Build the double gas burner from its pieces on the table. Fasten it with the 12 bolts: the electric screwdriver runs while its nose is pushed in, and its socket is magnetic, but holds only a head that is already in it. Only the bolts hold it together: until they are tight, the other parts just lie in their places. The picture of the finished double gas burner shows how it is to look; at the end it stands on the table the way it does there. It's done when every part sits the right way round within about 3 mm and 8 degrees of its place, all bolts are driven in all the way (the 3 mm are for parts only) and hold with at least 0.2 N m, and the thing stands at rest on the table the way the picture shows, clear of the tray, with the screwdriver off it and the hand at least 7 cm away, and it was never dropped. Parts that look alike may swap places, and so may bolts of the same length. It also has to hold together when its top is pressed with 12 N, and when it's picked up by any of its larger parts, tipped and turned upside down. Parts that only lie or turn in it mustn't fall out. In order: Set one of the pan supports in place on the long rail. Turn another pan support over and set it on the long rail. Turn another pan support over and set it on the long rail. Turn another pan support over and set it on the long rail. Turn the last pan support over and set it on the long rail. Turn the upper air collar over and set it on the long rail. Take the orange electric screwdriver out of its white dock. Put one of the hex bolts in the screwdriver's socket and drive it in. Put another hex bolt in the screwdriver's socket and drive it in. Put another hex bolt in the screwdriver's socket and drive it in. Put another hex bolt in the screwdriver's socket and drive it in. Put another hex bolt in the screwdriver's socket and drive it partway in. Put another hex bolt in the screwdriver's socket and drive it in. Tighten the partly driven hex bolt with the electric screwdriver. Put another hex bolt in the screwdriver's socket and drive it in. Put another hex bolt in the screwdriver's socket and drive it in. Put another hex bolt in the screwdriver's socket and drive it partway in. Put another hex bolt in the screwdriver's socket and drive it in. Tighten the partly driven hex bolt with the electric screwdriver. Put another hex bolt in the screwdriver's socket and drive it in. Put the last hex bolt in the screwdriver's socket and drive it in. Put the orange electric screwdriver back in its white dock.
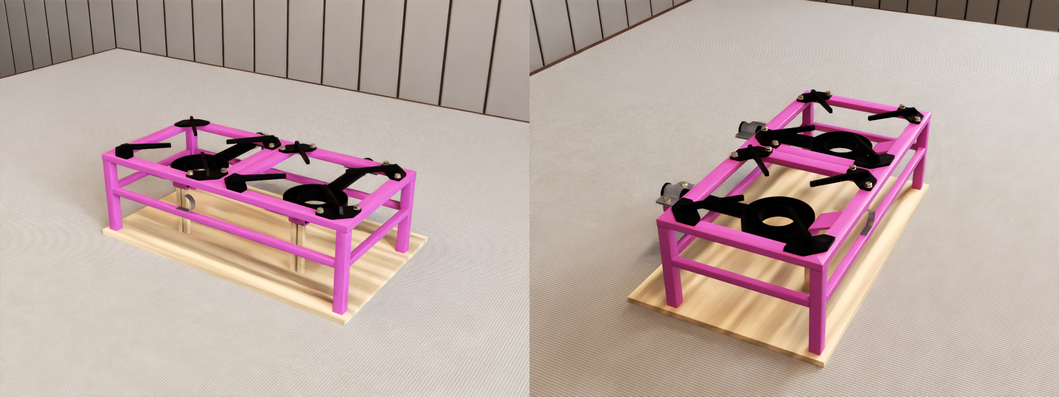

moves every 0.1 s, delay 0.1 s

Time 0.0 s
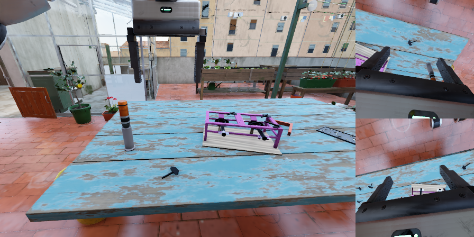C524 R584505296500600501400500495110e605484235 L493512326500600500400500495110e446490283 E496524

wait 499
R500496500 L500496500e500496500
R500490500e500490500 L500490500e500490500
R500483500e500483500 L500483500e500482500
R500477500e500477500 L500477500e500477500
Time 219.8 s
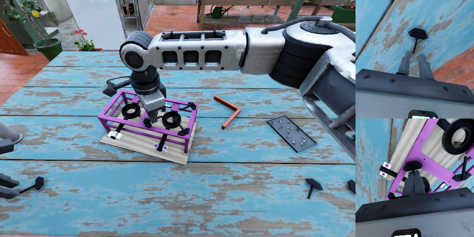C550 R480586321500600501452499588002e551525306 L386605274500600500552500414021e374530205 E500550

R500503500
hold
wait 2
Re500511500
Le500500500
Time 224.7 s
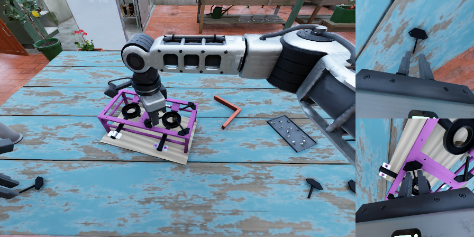C550 R480586321500600500452500588014e551528306 L386605274500600500552500414021e374530205 E500550

hold
hold
hold
hold
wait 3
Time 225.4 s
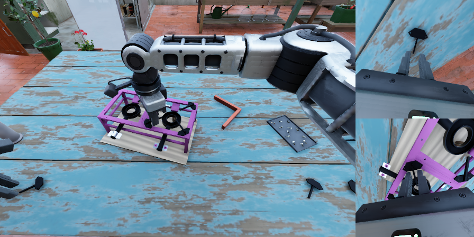C550 R480586321500600500452500588014e551528306 L386605274500600500552500414021e374530205 E500550

hold
hold
hold
hold
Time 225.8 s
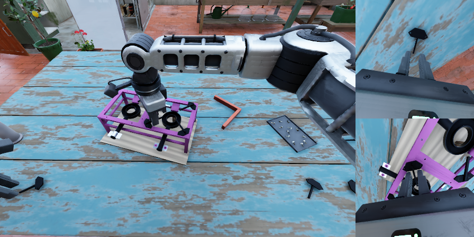C550 R480586321500600500452500588014e551528306 L386605274500600500552500414021e374530205 E500550

hold
hold
hold
hold
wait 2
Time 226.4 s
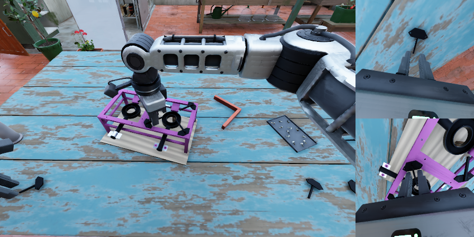C550 R480586321500600500452500588014e551528306 L386605274500600500552500414021e374530205 E500550

hold
hold
hold
hold
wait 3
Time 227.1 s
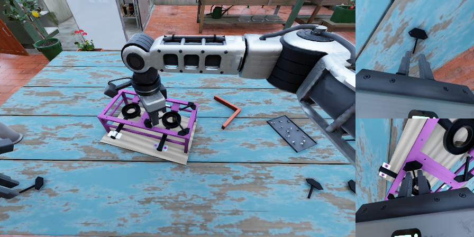C550 R480586321500600500452500588014e551528306 L386605274500600500552500414021e374530205 E500550

hold
hold
hold
hold
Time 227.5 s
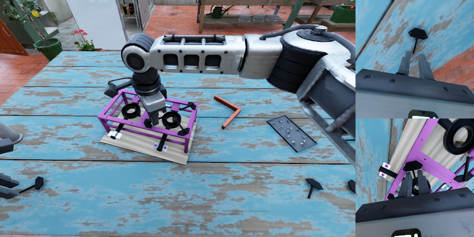C550 R480586321500600500452500588014e551528306 L386605274500600500552500414021e374530205 E500550

hold
hold
hold
hold
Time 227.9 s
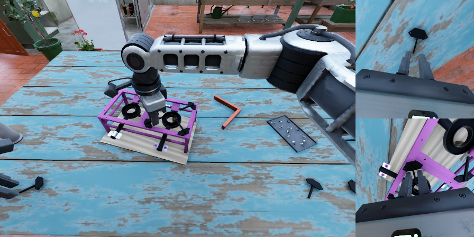C550 R480586321500600500452500588014e551528306 L386605274500600500552500414021e374530205 E500550

hold
hold
hold
hold
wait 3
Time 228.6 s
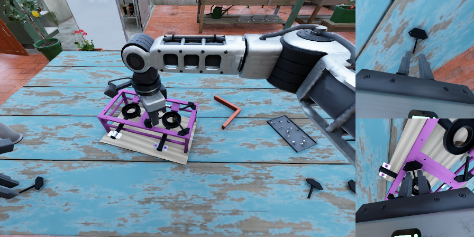C550 R480586321500600500452500588014e551528306 L386605274500600500552500414021e374530205 E500550

hold
hold
hold
hold
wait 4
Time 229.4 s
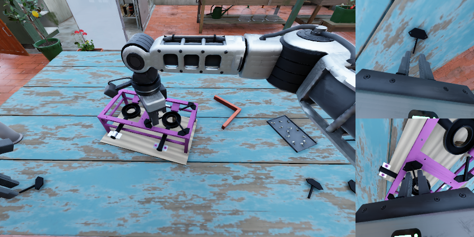C550 R480586321500600500452500588014e551528306 L386605274500600500552500414021e374530205 E500550

hold
hold
hold
hold
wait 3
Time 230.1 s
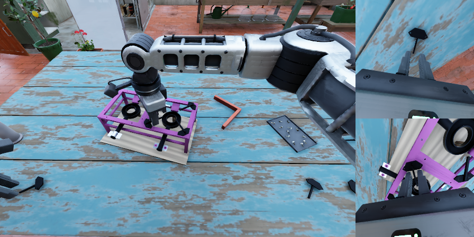C550 R480586321500600500452500588014e551528306 L386605274500600500552500414021e374530205 E500550

hold
hold
hold
hold
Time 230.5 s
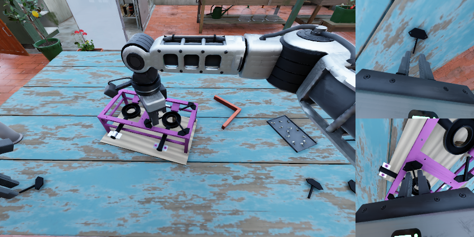C550 R480586321500600500452500588014e551528306 L386605274500600500552500414021e374530205 E500550

hold
hold
hold
hold
hold
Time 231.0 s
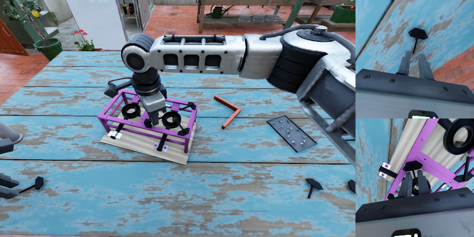C550 R480586321500600500452500588014e551528306 L386605274500600500552500414021e374530205 E500550

hold
hold
hold
hold
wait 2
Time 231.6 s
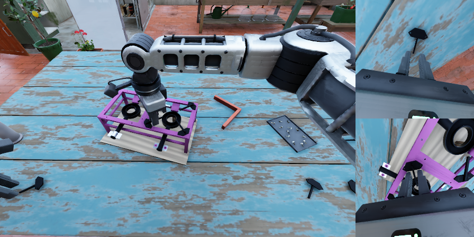C550 R480586321500600500452500588014e551528306 L386605274500600500552500414021e374530205 E500550

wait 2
L500502500
L499506501
L499510501
L499513502500501500500
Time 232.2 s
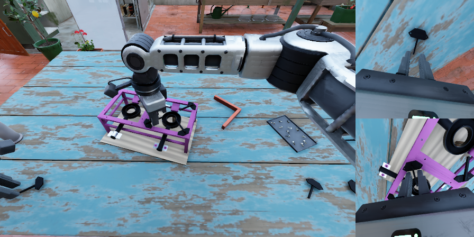C550 R480586321500600500452500588014e551528306 L386607274500600500552500414021e374530206 E500550

L500513501
L500510500
L500506500
hold
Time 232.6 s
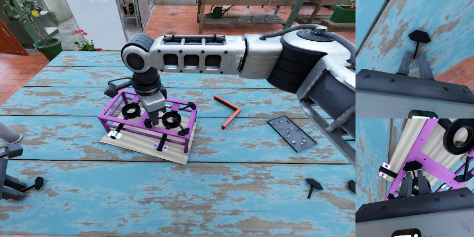C550 R480586321500600500452500588014e551528306 L386611275500600500551500414021e373529209 E500550

L500501500500500500479
hold
hold
hold
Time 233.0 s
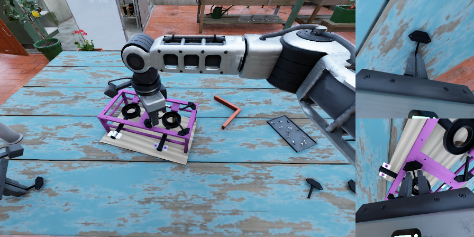C550 R480586321500600500452500588014e551528306 L386612275500600500551500414002e373529209 E500550

hold
hold
hold
hold
hold
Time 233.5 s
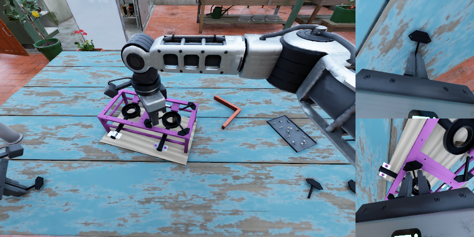C550 R480586321500600500452500588014e551528306 L386612275500600500551500414002e373529209 E500550

Le495468516
Re500502500
Le498484510
hold
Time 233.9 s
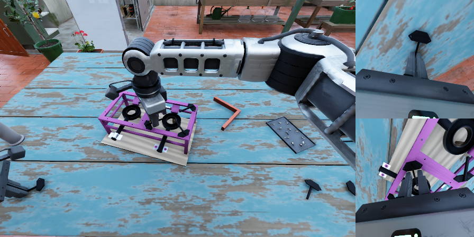C550 R482591322500600500452500588014e552531307 L387615276500600500551500414002e373526214 E500550

hold
hold
hold
hold
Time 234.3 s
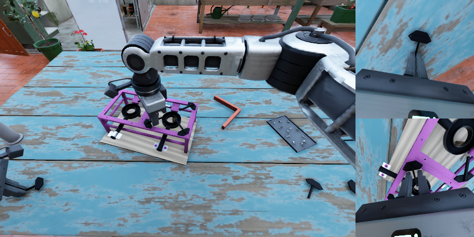C550 R480587321500600500452500588014e551529306 L386612274500600500551500414002e372522213 E500550

hold
hold
hold
hold
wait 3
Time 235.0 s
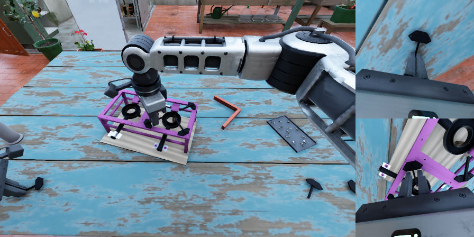C550 R480587321500600500452500588014e551529306 L386612274500600500551500414002e372521213 E500550

hold
hold
hold
hold
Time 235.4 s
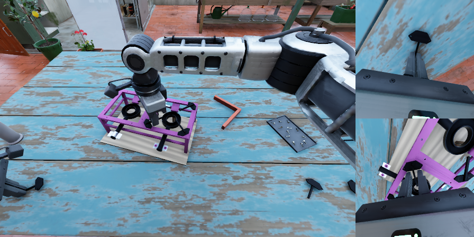C550 R480587321500600500452500588014e551529306 L386612274500600500551500414002e372521213 E500550

hold
hold
hold
hold
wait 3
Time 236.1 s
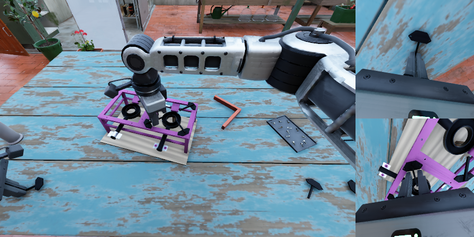C550 R480587321500600500452500588014e551529306 L386612274500600500551500414002e372521213 E500550

hold
hold
hold
hold
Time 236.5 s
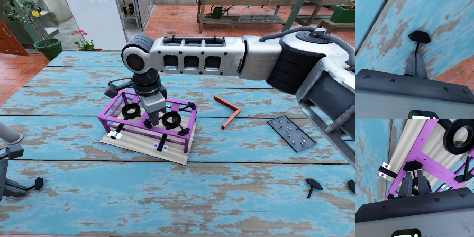C550 R480587321500600500452500588014e551529306 L386612274500600500551500414002e372521213 E500550

hold
hold
hold
hold
